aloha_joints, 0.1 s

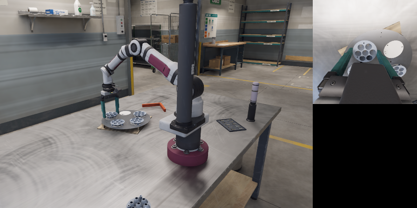R joints 2 57 68 -18 65 -12, 516 -15 53, 0 -1 -100, -12 -99 1, 74. Camera -425 704 510, 61 -72 -33, -77 -64 -1
[0.027, 0.991, 1.178, -0.316, 1.137, -0.213, 0.93]

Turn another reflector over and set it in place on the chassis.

[0.027, 0.992, 1.181, -0.315, 1.131, -0.211, 0.85]
